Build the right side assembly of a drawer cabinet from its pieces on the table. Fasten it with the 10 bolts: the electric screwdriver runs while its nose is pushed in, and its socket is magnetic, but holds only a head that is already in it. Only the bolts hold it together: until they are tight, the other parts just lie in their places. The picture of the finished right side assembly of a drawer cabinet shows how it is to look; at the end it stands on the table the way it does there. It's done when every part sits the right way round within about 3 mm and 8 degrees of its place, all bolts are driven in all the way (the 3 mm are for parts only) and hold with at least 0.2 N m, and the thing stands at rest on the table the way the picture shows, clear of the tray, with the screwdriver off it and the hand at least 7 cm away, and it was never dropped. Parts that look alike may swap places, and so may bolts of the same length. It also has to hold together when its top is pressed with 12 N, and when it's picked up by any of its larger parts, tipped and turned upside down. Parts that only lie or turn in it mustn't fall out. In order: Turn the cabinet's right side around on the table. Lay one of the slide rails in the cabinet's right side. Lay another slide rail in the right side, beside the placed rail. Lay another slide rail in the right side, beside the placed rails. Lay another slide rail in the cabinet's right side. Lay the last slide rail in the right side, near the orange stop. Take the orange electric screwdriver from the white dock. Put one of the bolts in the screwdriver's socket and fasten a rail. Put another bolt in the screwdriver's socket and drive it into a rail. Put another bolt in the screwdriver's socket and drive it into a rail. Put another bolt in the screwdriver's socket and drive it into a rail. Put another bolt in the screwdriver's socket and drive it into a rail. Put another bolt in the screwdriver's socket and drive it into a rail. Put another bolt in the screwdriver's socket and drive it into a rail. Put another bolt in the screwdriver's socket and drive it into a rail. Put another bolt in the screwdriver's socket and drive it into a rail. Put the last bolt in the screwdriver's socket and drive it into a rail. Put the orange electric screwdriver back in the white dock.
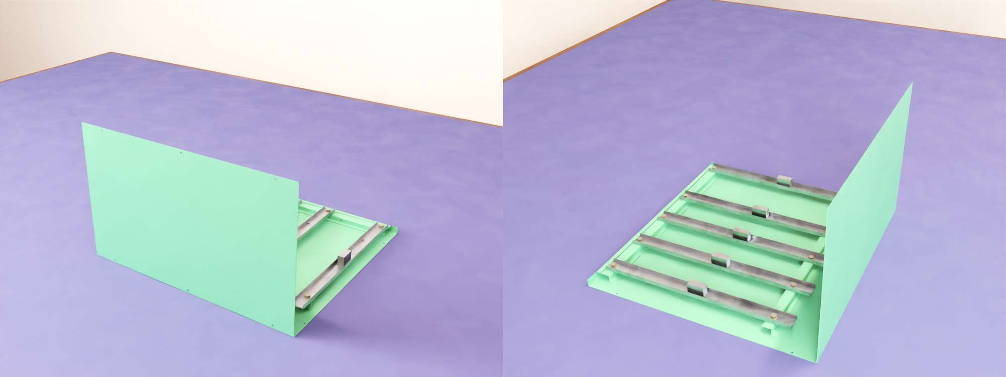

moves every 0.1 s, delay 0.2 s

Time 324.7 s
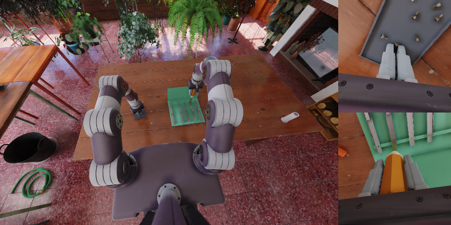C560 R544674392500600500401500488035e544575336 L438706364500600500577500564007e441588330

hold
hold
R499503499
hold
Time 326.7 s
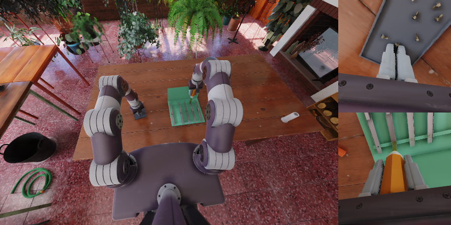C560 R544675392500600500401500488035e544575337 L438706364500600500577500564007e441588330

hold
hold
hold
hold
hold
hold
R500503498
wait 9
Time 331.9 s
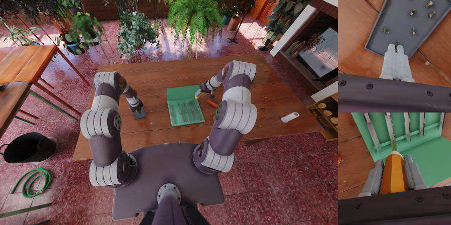C560 R555672387465592515407467486035e561572329 L438699363500600500577500564002e442582327

hold
hold
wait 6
L500497499500497500500
L501494497500490500500
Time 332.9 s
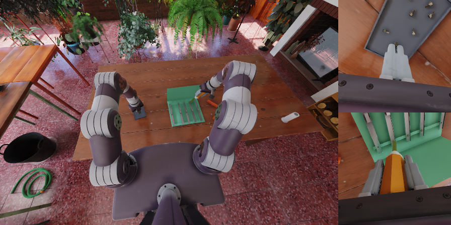C560 R555672387465592515407467486035e561572329 L438699363500600500577500564002e442582327

L503493495500482500500
L505494493500472500500
L506496492500464500500
L506497491500460500500
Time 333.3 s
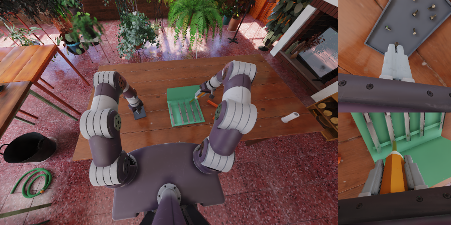C560 R555672387465592515407467486035e561572329 L439697362500600500563500578002e443579326

L506498490500459500500
L506498489500458500500
L507499488499457499500
L508499489499457496500
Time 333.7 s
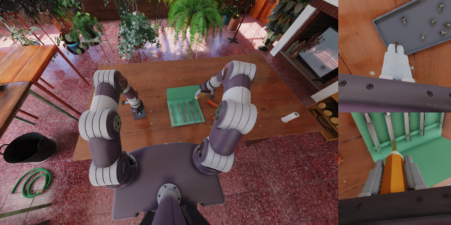C560 R555672387465592515407467486035e561572329 L442696358499600500500500600002e445577325

L508499489499458494500
L508499489499458493500e496495501
L508498489498458493500
L509498490497458492500
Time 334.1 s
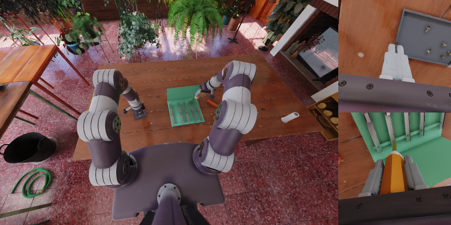C560 R555673387465592514407467486035e561572329 L445696354505600500448502585002e444575324

L509500489495459490500
L509498490494459489500
R497493497 L509497491493459489500
R491485494500500501500 L509497490492459489500
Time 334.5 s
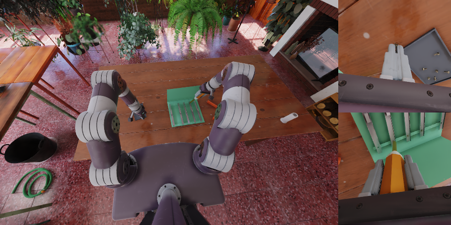C560 R555675387465592514407467486035e561573330 L450698350518598502406517531002e442577323

R481479487499499502500 L509498490490459488500
R466481477497499504500 L509498489489460488500
R456486469496498506500 L509498489487461488500
R452490466495498508500 L509498490486461488500
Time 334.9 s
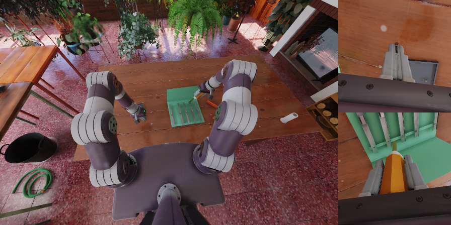C560 R549669384463592514407465486035e557567326 L454697346531595503408531476002e438577321

R452490465494498509500 L510498491485462488500
R452490464493498510500 L510497490483463489500
R452489464493498510500 L510496489481463489500
R452489463494498510500 L510495490480463490500
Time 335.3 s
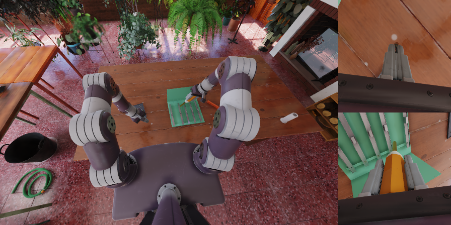C560 R529665370453588506412454487035e550561320 L458697343545589505443532424002e435578321

R452490463494498510500 L510495491481466491500
R453490464494498509500 L510495492483471493500
R455492467495498508500 L510494493486478494500
R459496472497498506500 L510491496491487496500
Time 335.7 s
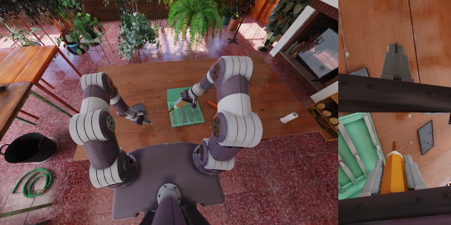C560 R509661355442581497419442490035e542557315 L462695339554584506494511401002e434578322

R466501478498499504500 L508491498496494498500
R477505485 L504494499499498500500
R487506492499500502500 L502498499
R494503497 L501499500500500500500
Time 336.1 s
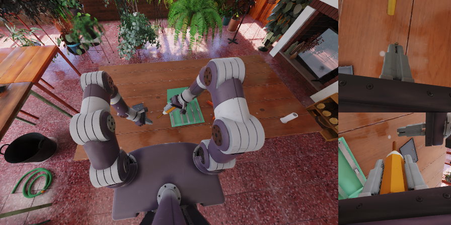C560 R493661344437577493423436491035e535558312 L466692338556582506512499401002e436576322

R499501499
hold
hold
hold
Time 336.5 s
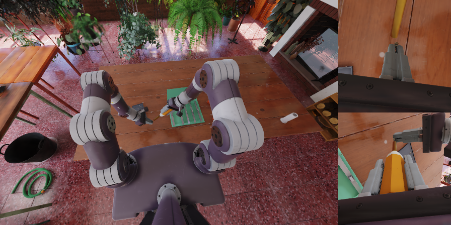C560 R491663343436576492424435491035e535559313 L466692338556582506512499401002e436576322

hold
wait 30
R499499496
R497500493
R497501493
